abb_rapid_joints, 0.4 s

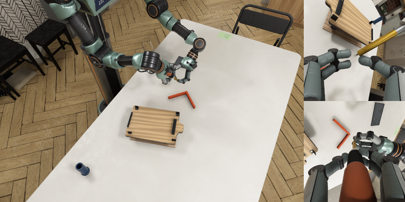R joints 16 -2 99 31 -103 -86, 522 -103 297, 14 54 -83, -15 84 52, 18, tips 0 -18 145, 12 16 146, -12 18 146. L joints 35 -9 38 50 -83 35, 532 -42 191, -15 -82 -55, -69 -31 65, 12, tips 0 16 130, 12 -14 131, -12 -13 131. Torso joints 900. Base. Camera 828 -720 1088, -32 45 -83, 86 52 -5
T_ROB_R: MoveAbsJ [15.8,-1.9,99.0,31.4,-102.6,-85.6], vmax, fine, tool0;
T_ROB_R: g_MoveTo 18.5;
T_ROB_R: Set_thumb [0.0,-18.5,144.8];
T_ROB_R: Set_index [11.5,16.4,145.7];
T_ROB_R: Set_middle [-11.5,17.9,146.0];
T_ROB_L: MoveAbsJ [34.6,-8.6,37.7,49.6,-83.1,34.7], vmax, fine, tool0;
T_ROB_L: g_MoveTo 12.4;
T_ROB_L: Set_thumb [0.0,16.1,129.6];
T_ROB_L: Set_index [11.5,-13.7,130.8];
T_ROB_L: Set_middle [-11.5,-13.0,131.0];
Set_torso [899.5];
Set_base [0.0,0.0,0.0];

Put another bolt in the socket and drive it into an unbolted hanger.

T_ROB_R: MoveAbsJ [15.3,-0.8,100.6,31.7,-103.7,-85.4], vmax, fine, tool0;
T_ROB_R: g_MoveTo 3.6;
T_ROB_R: Set_thumb [0.0,12.6,128.7];
T_ROB_R: Set_index [11.5,-8.1,133.9];
T_ROB_R: Set_middle [-11.5,-8.9,133.1];
T_ROB_L: MoveAbsJ [33.4,-7.8,39.2,47.5,-82.5,29.2], vmax, fine, tool0;
T_ROB_L: g_MoveTo 11.6;
T_ROB_L: Set_thumb [0.0,15.0,129.7];
T_ROB_L: Set_index [11.5,-14.5,131.1];
T_ROB_L: Set_middle [-11.5,-13.2,131.0];
Set_base [-0.1,0.0,0.0];
